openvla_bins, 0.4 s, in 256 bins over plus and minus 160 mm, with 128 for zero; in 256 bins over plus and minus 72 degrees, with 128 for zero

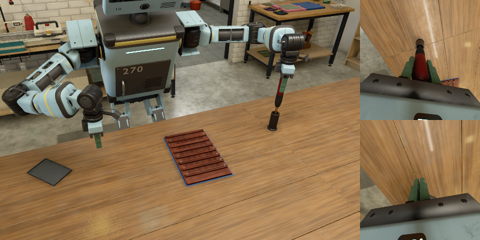R -314 93 1131, -2 83 56, 29 54 -79, 3. L 453 -145 1305, -1 82 57, -15 56 -81, 30. Base. Camera 1604, 1 -82 -57

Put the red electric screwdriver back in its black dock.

128 128 128 128 128 128 15 128 153 145 128 128 128 1 128 128 128
